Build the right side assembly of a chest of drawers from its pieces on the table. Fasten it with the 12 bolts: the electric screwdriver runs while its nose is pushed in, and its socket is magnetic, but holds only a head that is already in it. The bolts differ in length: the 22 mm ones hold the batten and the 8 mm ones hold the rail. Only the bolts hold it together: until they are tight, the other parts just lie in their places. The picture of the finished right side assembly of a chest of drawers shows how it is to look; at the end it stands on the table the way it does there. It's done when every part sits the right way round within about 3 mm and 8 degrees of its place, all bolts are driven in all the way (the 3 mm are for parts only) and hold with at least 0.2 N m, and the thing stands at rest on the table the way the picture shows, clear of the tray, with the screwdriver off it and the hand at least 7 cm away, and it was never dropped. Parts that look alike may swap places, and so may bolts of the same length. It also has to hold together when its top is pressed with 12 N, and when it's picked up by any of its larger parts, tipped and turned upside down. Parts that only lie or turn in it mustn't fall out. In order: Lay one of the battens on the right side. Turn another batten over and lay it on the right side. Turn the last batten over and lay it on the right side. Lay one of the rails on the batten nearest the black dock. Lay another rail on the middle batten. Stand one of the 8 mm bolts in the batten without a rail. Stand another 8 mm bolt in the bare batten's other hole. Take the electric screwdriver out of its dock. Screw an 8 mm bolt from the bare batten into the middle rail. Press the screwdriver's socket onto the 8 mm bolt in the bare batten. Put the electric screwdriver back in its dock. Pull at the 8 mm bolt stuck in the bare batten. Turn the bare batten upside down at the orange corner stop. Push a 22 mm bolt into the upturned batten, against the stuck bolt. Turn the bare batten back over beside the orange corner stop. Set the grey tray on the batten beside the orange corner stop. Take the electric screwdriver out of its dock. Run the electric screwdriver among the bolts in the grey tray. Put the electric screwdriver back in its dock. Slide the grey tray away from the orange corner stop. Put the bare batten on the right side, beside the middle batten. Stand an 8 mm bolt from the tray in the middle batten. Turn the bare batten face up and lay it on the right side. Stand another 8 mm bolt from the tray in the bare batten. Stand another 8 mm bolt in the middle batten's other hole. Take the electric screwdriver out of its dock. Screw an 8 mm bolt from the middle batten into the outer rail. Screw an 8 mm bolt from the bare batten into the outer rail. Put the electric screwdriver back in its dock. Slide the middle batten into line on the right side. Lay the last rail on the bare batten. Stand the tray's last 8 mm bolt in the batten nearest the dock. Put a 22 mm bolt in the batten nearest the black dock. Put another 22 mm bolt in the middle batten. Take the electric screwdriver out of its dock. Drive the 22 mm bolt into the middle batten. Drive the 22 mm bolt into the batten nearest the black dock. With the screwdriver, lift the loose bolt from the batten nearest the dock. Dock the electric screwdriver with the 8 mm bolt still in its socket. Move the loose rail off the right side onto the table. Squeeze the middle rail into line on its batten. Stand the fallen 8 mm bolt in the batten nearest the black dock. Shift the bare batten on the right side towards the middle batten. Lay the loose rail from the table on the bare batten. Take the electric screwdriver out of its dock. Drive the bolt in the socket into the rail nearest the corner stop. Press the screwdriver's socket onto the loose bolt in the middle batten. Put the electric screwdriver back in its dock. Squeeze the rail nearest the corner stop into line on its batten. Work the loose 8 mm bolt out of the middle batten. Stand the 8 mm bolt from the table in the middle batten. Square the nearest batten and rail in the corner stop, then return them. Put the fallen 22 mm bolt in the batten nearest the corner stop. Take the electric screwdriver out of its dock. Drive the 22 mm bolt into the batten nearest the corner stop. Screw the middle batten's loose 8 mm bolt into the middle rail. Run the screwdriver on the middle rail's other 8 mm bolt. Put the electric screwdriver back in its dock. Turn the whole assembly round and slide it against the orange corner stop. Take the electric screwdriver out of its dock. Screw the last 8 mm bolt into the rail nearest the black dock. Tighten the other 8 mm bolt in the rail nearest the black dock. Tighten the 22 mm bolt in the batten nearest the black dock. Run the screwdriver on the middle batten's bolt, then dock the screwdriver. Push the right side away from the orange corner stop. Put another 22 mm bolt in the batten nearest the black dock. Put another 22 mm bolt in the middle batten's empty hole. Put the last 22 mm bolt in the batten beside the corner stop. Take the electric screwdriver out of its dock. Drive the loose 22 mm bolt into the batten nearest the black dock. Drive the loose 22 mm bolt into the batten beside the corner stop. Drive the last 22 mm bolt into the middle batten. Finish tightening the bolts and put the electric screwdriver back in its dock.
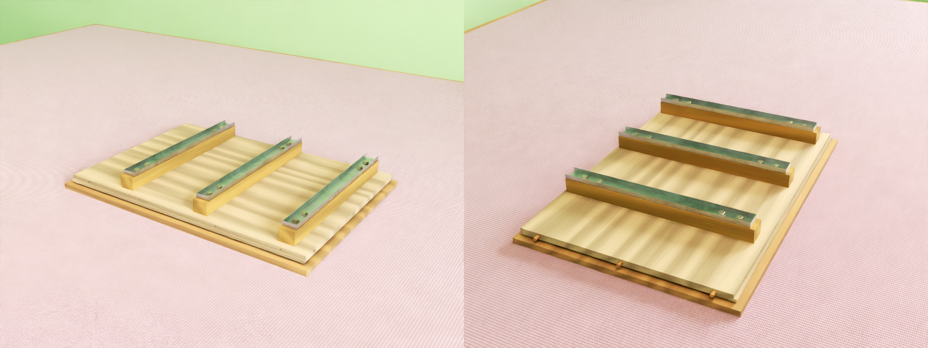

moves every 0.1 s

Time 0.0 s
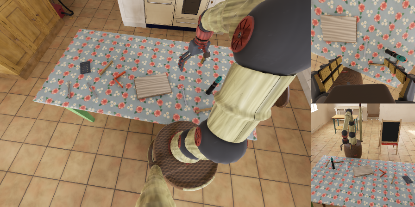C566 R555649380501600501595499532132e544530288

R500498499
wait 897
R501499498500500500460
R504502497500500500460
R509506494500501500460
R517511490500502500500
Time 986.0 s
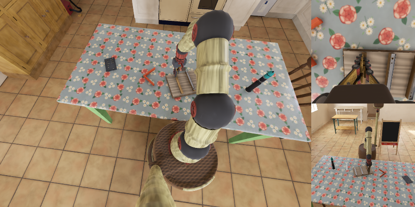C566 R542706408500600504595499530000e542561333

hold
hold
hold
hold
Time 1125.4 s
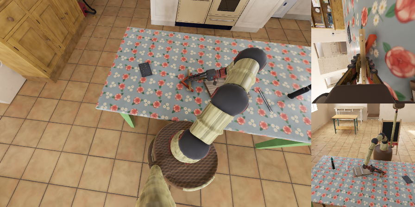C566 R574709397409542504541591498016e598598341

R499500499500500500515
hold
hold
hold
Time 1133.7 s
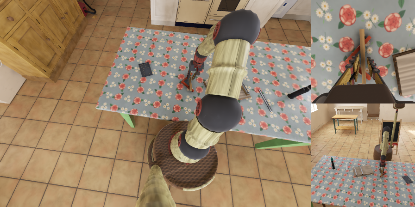C566 R572706397500600501600500497025e556558329

R500501499
R500499499
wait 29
R499499499500500500474
hold
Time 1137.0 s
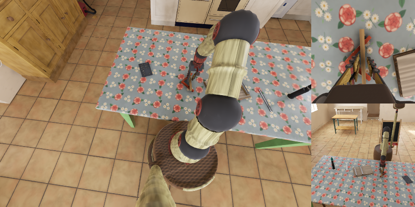C566 R572707398500600501600500497025e556558329

hold
hold
hold
hold
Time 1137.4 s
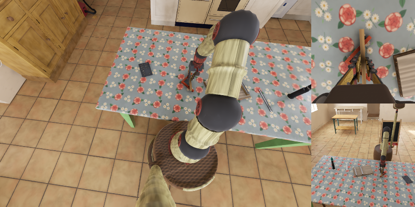C566 R572707398500600501600500497014e556558329

hold
hold
hold
hold
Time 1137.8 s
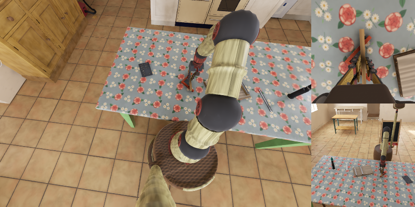C566 R572707398500600501600500497014e556558329

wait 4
R500497499
R500495498500500501500
R500493498500500504500
R500493498501500508500
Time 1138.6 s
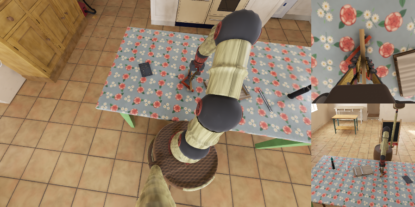C566 R572705397496600501600504497014e557558329

R501493499501500514500
R502494499501500520500
R503496500501501526500
R503499500501501529500
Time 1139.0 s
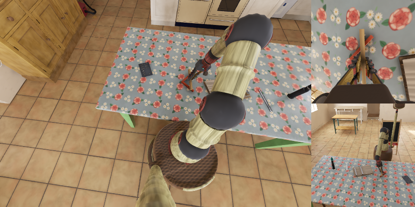C566 R573704397467594501594533497014e567561330

R503500500501500530500
R502501500502500530500
R502501500502501530500
R501502499502501529500
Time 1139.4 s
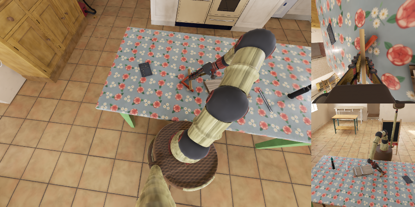C566 R574705398431572502572569497014e583575335

R501504499502501526500
R500505498501500521500
R500505498501500516500
R499504498500500510500
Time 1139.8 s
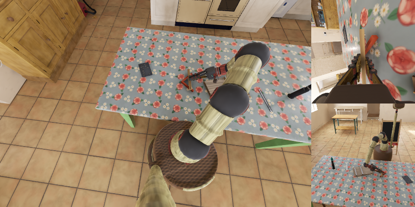C566 R574708397413550503550587498014e594591339

R499502498
R499500498500500501500
hold
hold
hold
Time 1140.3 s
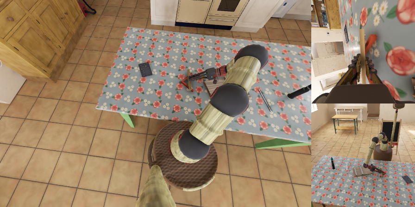C566 R574709397412548503548588498014e596594340

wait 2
R499499499
R499500499
R499501499
R499501499
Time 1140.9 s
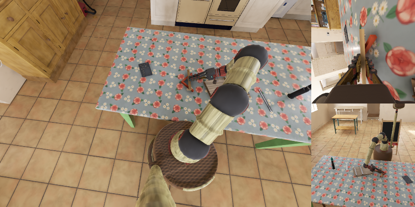C566 R574709397412548503548588498014e596595341

R499498499
hold
hold
hold
R500498498
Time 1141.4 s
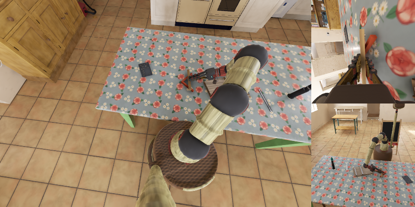C566 R574709397412548503548588498014e596594341

hold
hold
R499499499
hold
hold
R499499499500500500515
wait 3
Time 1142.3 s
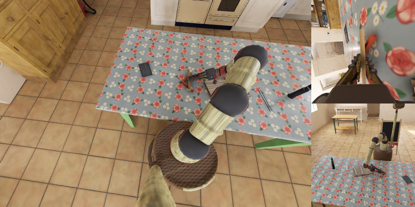C566 R574709397412548503548588498015e596595341

hold
hold
R500498499
hold
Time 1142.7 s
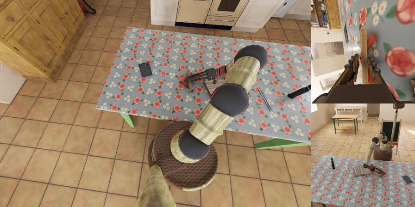C566 R574709397412548503548588498029e596595341

hold
R501497499
R502496499
R504495499
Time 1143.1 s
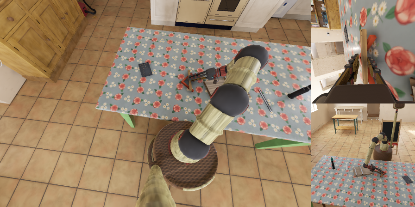C566 R574709397412548503548588498029e596595340

R505494499
R507494499500500499500
R508493498500500498516
R506491497500500494500
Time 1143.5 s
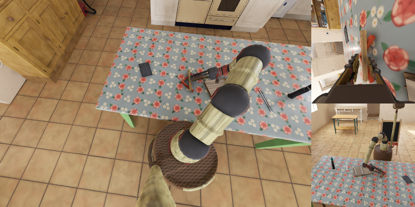C566 R578707397413550503550587498029e597593339

R503490498500500489500
R499488499499500482500
R496488499499500478500
R494487499499500474500
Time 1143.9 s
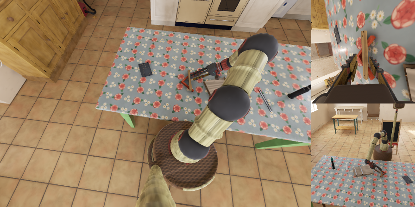C566 R577703397430571503571570497045e589579335

R493489498498500472500
R493489500498500471500
R493489500498499472500
R493489500499499472500
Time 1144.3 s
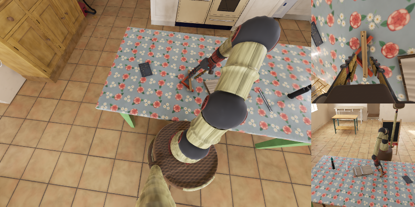C566 R575698398464593502593536496045e572562329

R494490500499500473500
R494491499499500476500
R495492500499500480500
R496494500499500486500
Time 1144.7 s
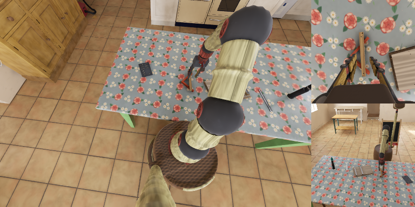C566 R573695398496600501600504496045e558553324

R498496499499500492500
hold
R500498499500499499500
hold
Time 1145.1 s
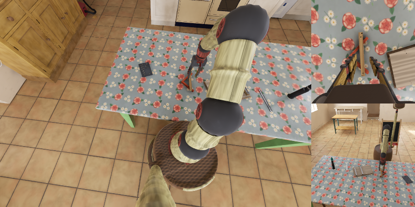C566 R573695398500600501600500496045e555553324

hold
hold
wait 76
R499499498500500500490
R499501498
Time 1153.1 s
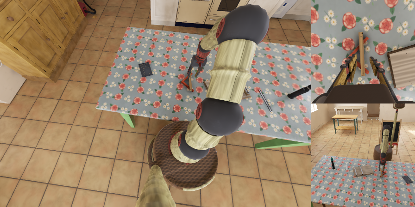C566 R573695398500600501600500497045e555553324

R499503498
R498506498
R497510497500500500492
R497513497500499500500
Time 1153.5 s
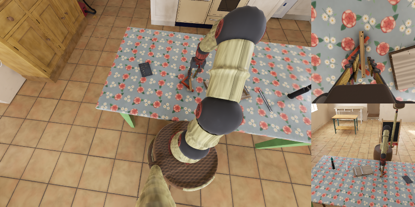C566 R572698398500600501600500496028e556554325

R497515497
R498514498
R499512498
R500508499
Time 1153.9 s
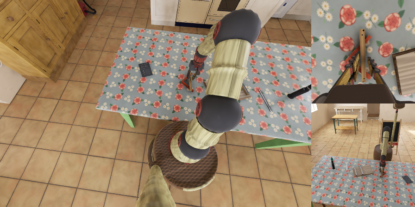C566 R572706397500600500600500497028e556557328

R500506498
R500504499
R499502499
R499500499
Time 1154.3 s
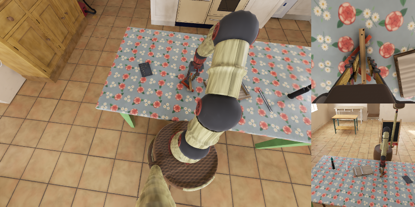C566 R572708397500600500600500497028e556559330

hold
hold
hold
hold
hold
hold
hold
R500498499
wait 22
R499498499501500500472
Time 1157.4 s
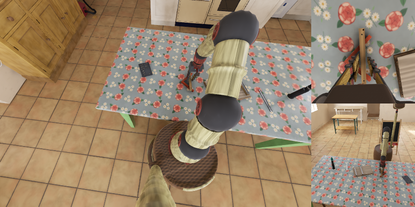C566 R572708397500600501600500497028e556559330

hold
hold
hold
hold
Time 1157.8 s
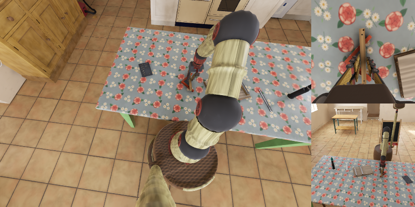C566 R572708397500600501600500497022e556559329

hold
hold
hold
hold
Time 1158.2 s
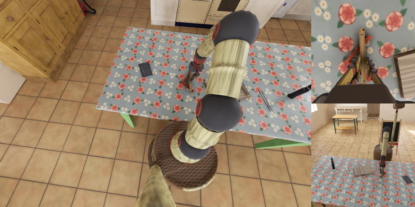C566 R572708397500600501600500497016e556559329

hold
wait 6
R500497499
R500495499
R499493499
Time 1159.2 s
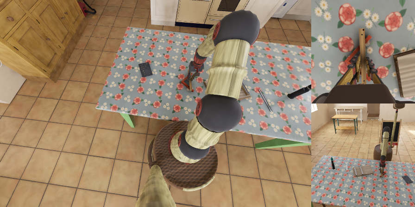C566 R572707397500600501600500497016e556558329

R499490499500499499500
R501489498500496499500
R504489496501493500500
R508491494501489501500
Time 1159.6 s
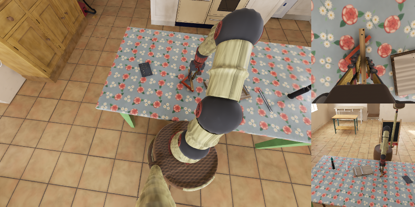C566 R573704397501600502600499503016e556556327

R510493493502485501500
R512496492503481500500
R512498492503479500500
R513498491503478501500
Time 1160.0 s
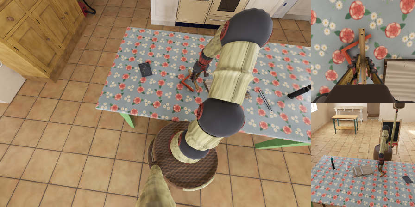C566 R577702394499600505596499529016e559554324

R513499490503477501500
R513499490503478501500
R511499491502480501500
R509500493502484501500
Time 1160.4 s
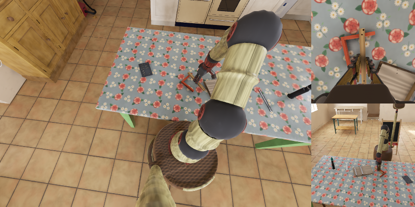C566 R583703391495600508582499558016e562554321

R507504495501488501500
R504506496501493500500
R501508497500496500500
R500507498
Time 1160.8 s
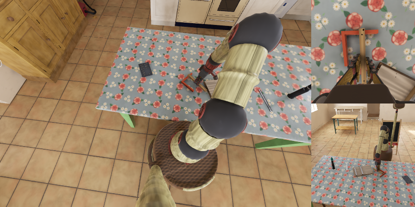C566 R585706389493599508573500568016e565556322

R500505499
R500503499
R500501498501500500500
hold
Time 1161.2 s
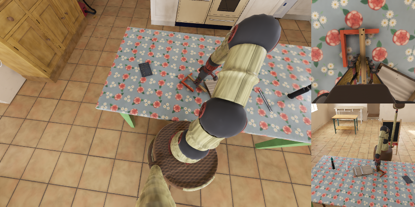C566 R585708389493599509573499568016e565557323

hold
R499498499
hold
hold
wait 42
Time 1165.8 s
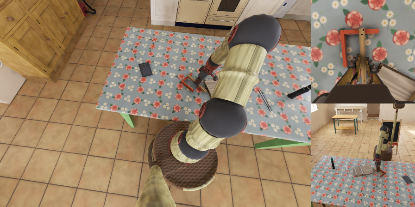C566 R585708389493599509573499568016e565557323

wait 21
R500499499
hold
R499500499
R498500499
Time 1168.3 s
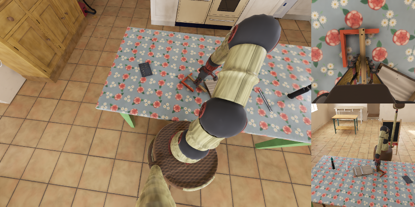C566 R585708389493599509573499568016e565557323

R498500499501500500500
R499500499
R500500499
R500500500500500501500
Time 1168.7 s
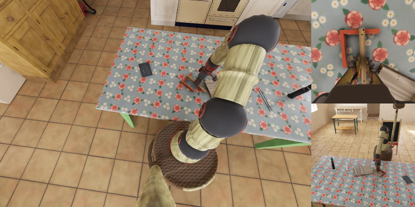C566 R585709389493599509573499568016e566558323

hold
R499498499
hold
hold
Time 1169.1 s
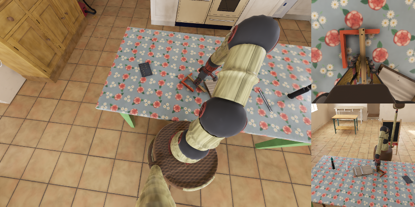C566 R584709389492599509573500568016e566558323

hold
hold
R500499499
hold
R500500499
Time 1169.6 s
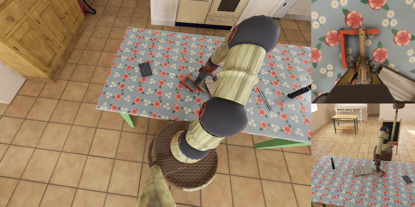C566 R585710389492599509573500568016e566558323

R500500499
hold
R499499499
R499500499
hold
